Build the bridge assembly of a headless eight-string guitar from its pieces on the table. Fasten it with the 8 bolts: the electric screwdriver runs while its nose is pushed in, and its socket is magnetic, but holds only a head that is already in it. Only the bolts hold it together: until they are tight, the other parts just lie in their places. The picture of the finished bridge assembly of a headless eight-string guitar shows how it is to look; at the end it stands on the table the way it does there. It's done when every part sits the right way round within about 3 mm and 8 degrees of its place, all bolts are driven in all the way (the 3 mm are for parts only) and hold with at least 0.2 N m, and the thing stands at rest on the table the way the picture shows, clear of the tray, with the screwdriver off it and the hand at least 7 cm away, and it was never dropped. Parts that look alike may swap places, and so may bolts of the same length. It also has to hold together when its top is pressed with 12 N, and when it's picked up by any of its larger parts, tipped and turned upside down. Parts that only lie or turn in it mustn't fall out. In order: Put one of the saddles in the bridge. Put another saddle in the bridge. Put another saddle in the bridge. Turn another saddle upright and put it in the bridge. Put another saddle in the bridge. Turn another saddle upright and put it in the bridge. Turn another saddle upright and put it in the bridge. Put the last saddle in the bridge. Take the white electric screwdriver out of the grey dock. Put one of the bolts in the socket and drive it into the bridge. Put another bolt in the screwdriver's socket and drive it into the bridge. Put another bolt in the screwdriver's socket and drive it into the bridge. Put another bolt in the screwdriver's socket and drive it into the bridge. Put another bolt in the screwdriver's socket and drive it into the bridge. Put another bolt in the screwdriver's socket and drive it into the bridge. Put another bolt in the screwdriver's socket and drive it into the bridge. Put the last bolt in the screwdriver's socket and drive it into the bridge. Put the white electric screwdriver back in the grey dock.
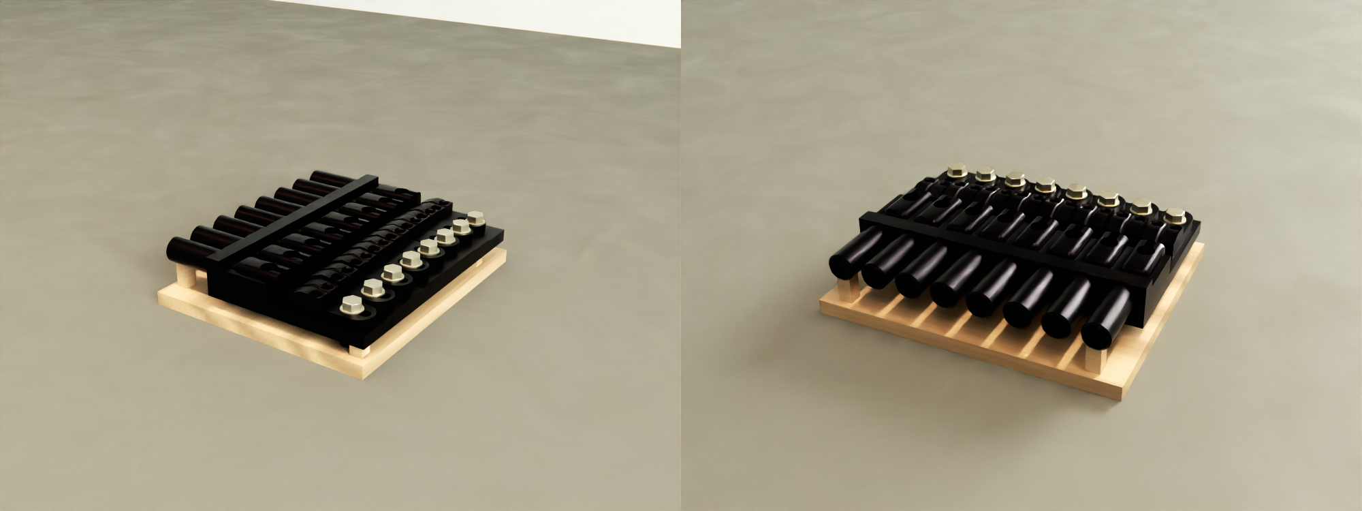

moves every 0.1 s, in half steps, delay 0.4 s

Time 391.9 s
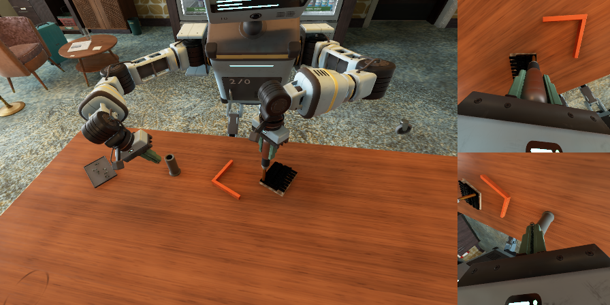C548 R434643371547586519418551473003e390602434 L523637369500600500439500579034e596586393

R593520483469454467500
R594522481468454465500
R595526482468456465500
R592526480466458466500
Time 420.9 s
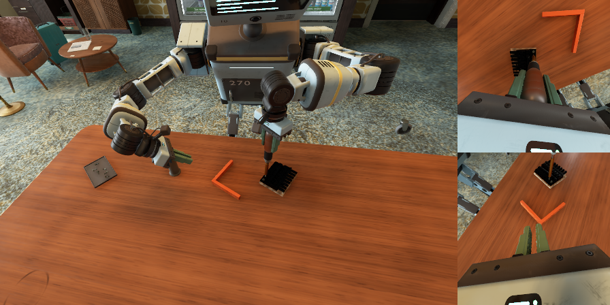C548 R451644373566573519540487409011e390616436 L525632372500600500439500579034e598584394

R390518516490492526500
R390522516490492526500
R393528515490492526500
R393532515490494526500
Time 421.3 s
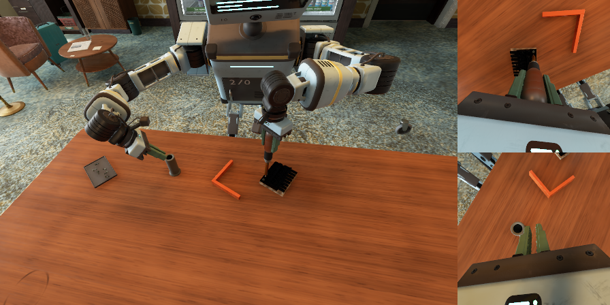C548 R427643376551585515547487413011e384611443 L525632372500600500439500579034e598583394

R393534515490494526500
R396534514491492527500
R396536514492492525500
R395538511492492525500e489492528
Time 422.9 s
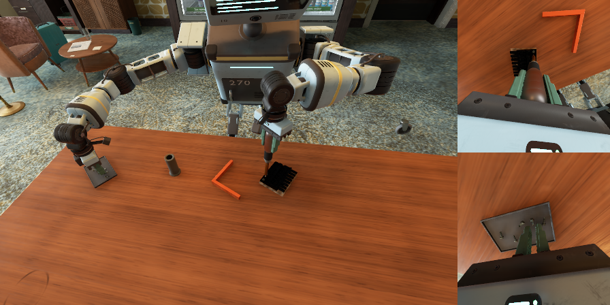C548 R356676385500600500564500423011e377613459 L525632372500600500439500579034e598583394

R500504500
hold
hold
hold
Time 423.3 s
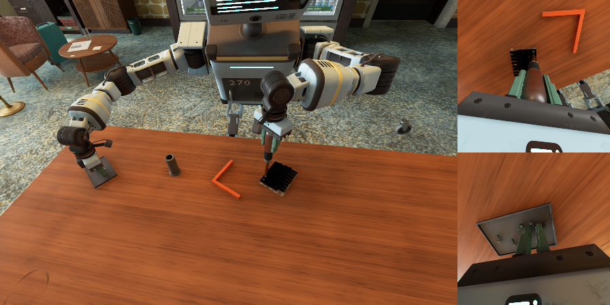C548 R356679385499600500564500423011e377614458 L525632372500600500439500579034e598583394

hold
hold
hold
hold
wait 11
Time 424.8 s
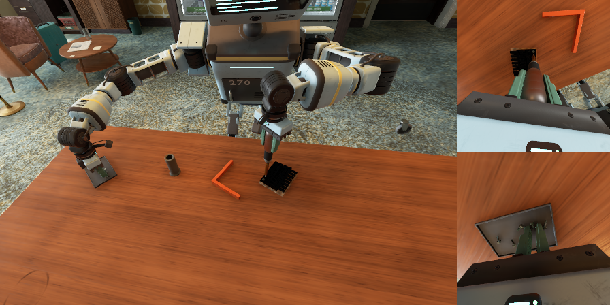C548 R356679385499600500564500423011e377614458 L525632372500600500439500579034e598583394

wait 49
R500500500500500500489
L500500500
hold
L500502500
L502502501
hold
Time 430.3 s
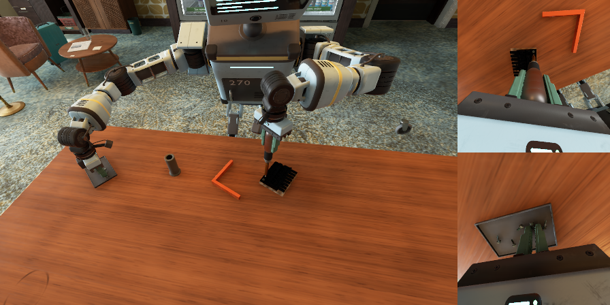C548 R356679385499600500564500423003e377614458 L525632372500600500439500579034e598584394

L500500500499508502500
L500500500499524502500
L499500502500534500500
L499498502501536498500
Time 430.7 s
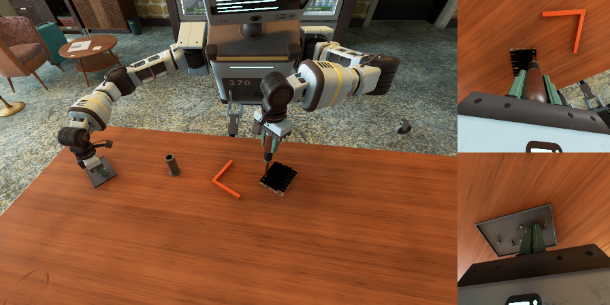C548 R356679385499600500564500423003e377614458 L525633372500600500439500579034e599584394

L498498499500538500500
L499498497502538501500
L501498498500536500500
L502498501500536500500
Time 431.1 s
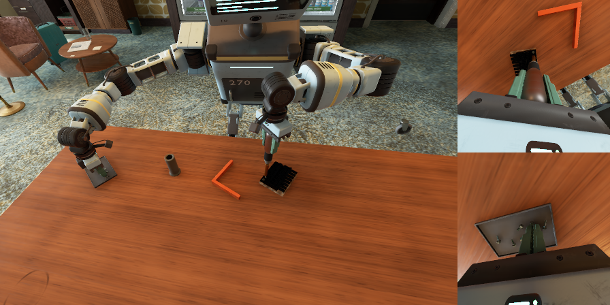C548 R356679385499600500564500423003e377614458 L525633372500600500454500589034e599585394

L501500503500538500500
L499500502500538500500
L500500500500528500500
L500498500500514500500
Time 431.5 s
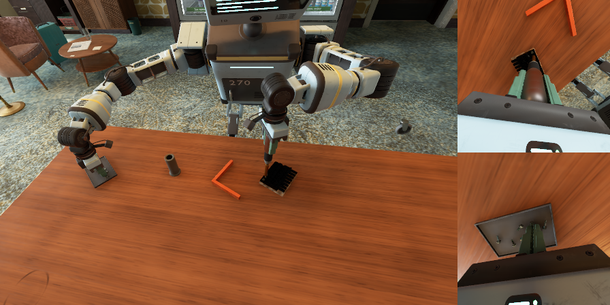C548 R356679384499600500564500423003e377614458 L525633372500600500480500598034e599586394

hold
hold
hold
hold
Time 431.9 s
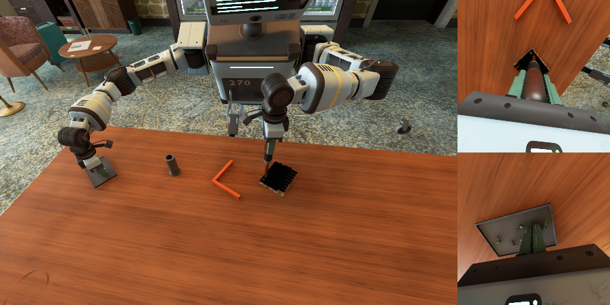C548 R356679385499600500564500423003e377614458 L525634372500600501503499600034e599587394

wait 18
R500498500
R500492500 L500502500
R502480501 L500504500
R507460499501500498500 L500506500
R519444498 L500506500
R545434495501502494500 L502508501
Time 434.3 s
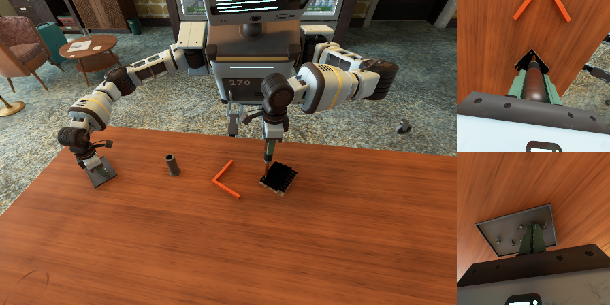C548 R356679385499600500564500423003e377614458 L525634372500600501504499600034e599587394

R569432491501506489500 L502510501
R588440487503508486500 L502512501
R601452484504510482500 L500512500e500498500
R605460484506510478500
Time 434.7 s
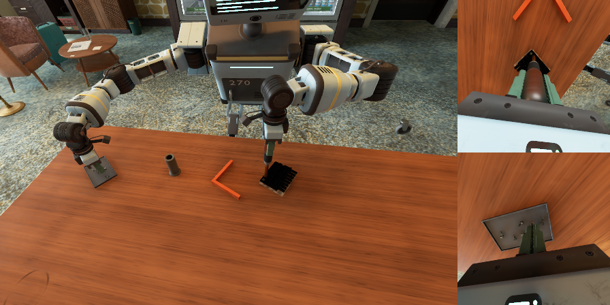C548 R359670384500600500564500423003e376611459 L525635372500600501504499600034e599588393

R608462483505510476500 L500510500
R610466484505512476500
R610464484507512477500 L502510501
R606466483507512477500
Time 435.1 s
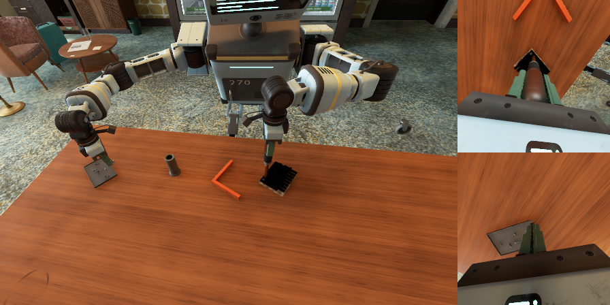C548 R378657382512599502558495419003e377608457 L525636372499600500504500600034e599587394

R606468483507510477500
R608474483507510477500 L500510500
R610480484508510479500e516504468
R610486484508510479500
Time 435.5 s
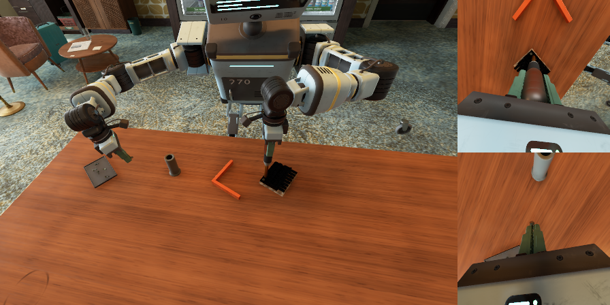C548 R402650379528596504550489414003e380609451 L525636372499600500504500600034e599588394

R610490484509510478500 L502510501
R609500482509510478500
R610510480509510478500
R607516481509510478500 L500510500
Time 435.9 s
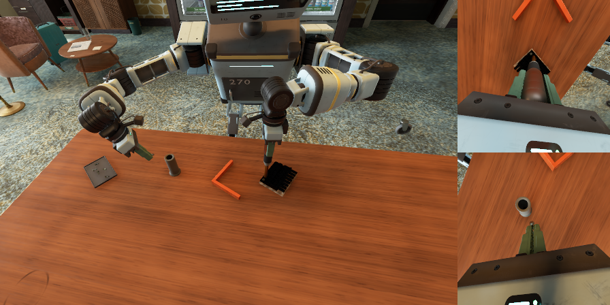C548 R425645376543590507541487410003e383611444 L525636372500600500504500600034e599588393

R605520480510510478500
R603524479510510478500 L500510500
R604528477510510478500e541530466
R603530479510508478500 L500512500
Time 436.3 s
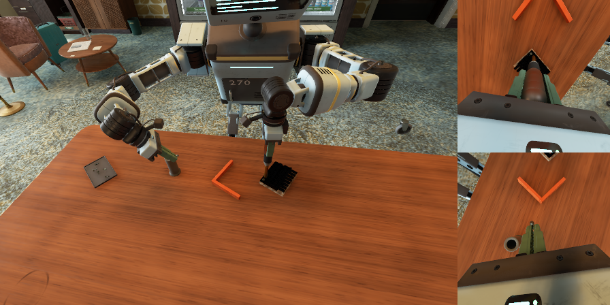C548 R449645372558581509532488406003e390616436 L525637372499600500504500600034e599588393

R602528478510508478500
R603528479510508478500
R605524480510508478500 L502510501
R605526480511508481500
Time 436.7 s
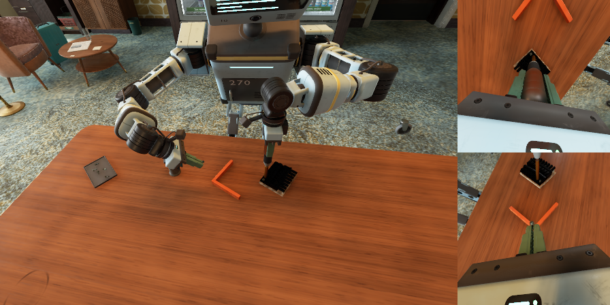C548 R471650368571570511524491403003e399623429 L525637372500600500504500600034e599588393

R603528481510506485500
R602530483505504489500
R603532485503502493500 L500512500
R603532490
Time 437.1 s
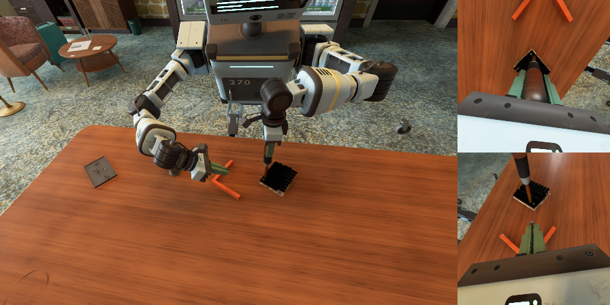C548 R494656364581557513518497402003e412632422 L525637372500600500504500600034e599588393

R596532495
R580530501
R560528505
R538526505
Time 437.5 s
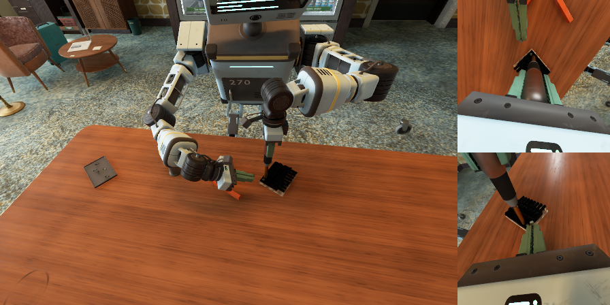C548 R516662361586550513515500401003e428637416 L525637372500600500504500600034e599589393

R521522502
R509516500
R504512500
R502508501
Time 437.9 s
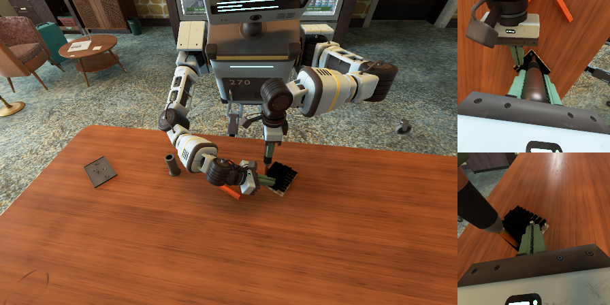C548 R532669361586550513515500401003e438640415 L525637372500600500504500600034e599589393

R500506500
hold
hold
hold
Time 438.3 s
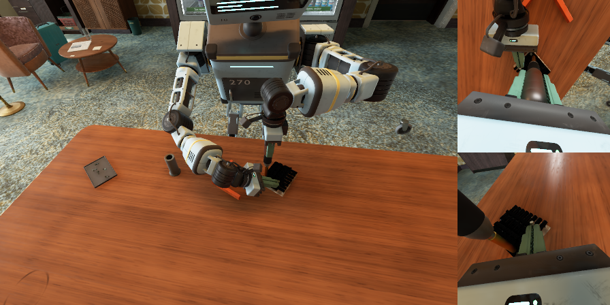C548 R534671361586550513515500401003e439641415 L525637372500600500504500600034e599589393

hold
hold
hold
hold
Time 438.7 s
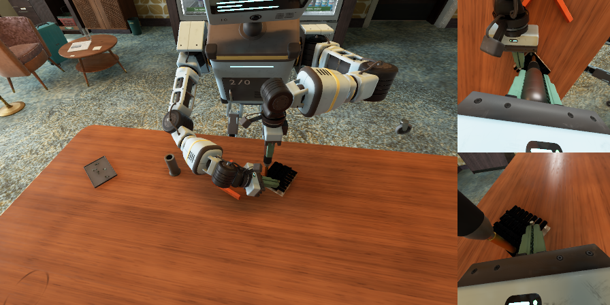C548 R534671361586550513515500401003e439641415 L525637372500600500504500600034e599589393

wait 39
L502506501
L502498501
L501482498
L501462498
R500496500501500498500 L504430497
R500484500501498494500 L507410495
R504470502504490478500 L519414483
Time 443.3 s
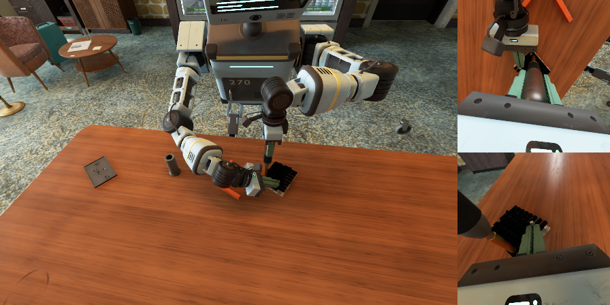C548 R534671361586550513515500401003e439641415 L525636372500600500504500600034e599588393

R505462503508482460500 L534430472
R504468500508482460500 L544460464e520480510
R503476499508486470500 L542488465
R502486501503492484500 L534506472
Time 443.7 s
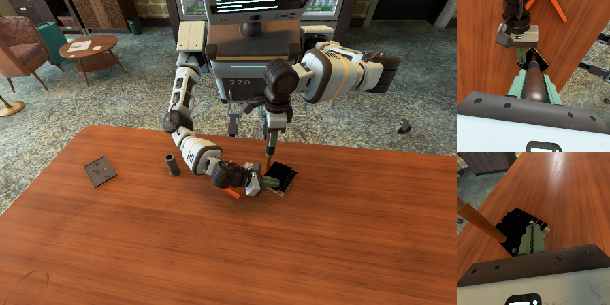C548 R534668362589543516518500402003e441641415 L527620370500600501504499600034e598580395

L522512482
L512510490
L504510495
hold
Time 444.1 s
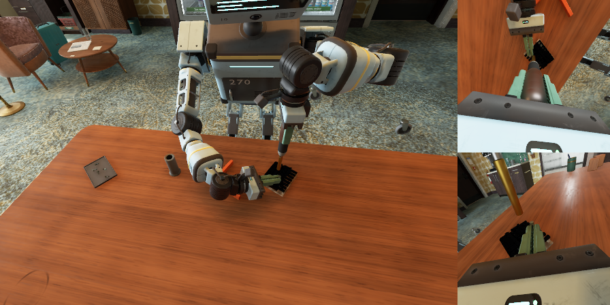C548 R535663362594521528528500404003e449643415 L535615363500600501504499600034e603579396

hold
hold
hold
hold
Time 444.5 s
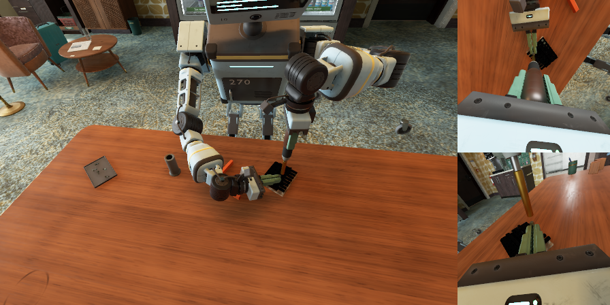C548 R535663362594521528528500404003e449643415 L537618362500600501504499600034e604580396

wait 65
L496500500
L491502500
L489504499
L492502498
R500498500 L496502498
L498502499
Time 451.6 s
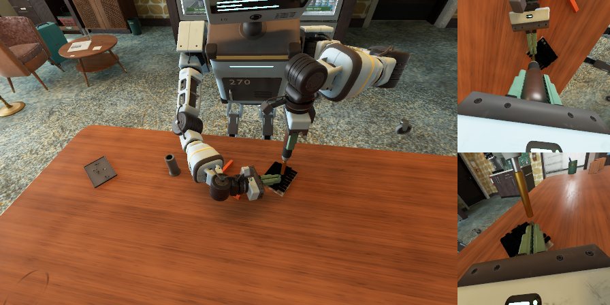C548 R535663362594521528528500404003e449643415 L536618362500600501504499600034e603580396

L500502500
L500502500
L500502500
L500502500500498500500
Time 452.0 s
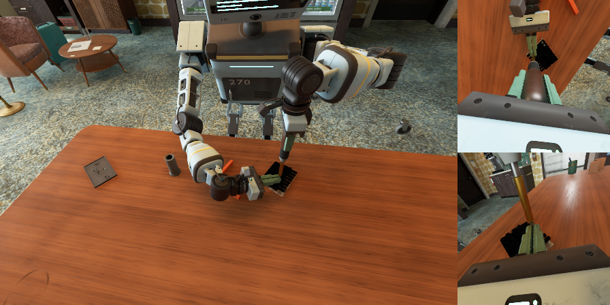C548 R535663362594521528528500404003e449643415 L535619361500600501504499600034e602581396

L502502501500484500500
L502502501500470500500
L500502500500464500500
L500502500500464500500
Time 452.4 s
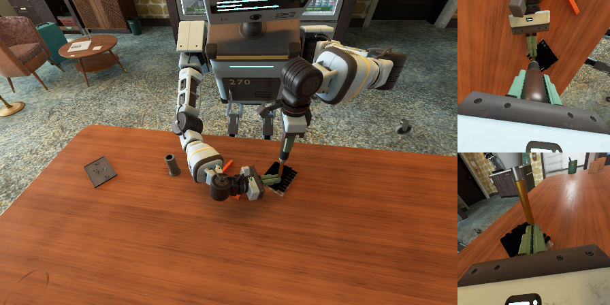C548 R535663362594521528528500404003e449643415 L535620361500600501504499600034e602581396

L500502500499462497500
L500502500499462497500
L500502500500462500500
L500502500500464500500e503492504
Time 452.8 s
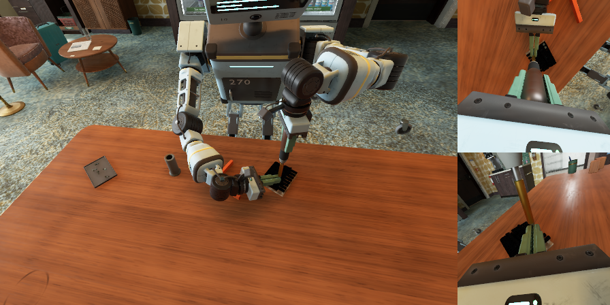C548 R535663362594522528528500404003e449643415 L535620361499600501483499599034e602581396

L499502502500464500500
L499500502500462500500
L499500502500462500500
L500502500500464500500
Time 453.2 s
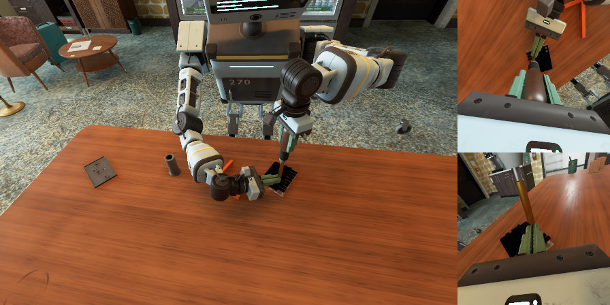C548 R535663362594522528528500404003e449643415 L535620361500600500456500590034e602580396

L500502500502464501500
L500502500502462501500
L499502502500462500500
L499500502500466500500
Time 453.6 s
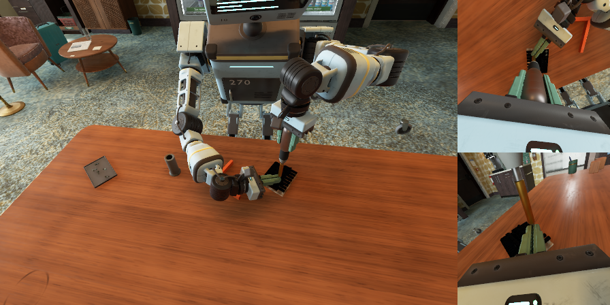C548 R535663362594521528528500404003e449643415 L535620361500600500433500574034e602579396

L500498500500480500500
L500498500502492501500
hold
hold
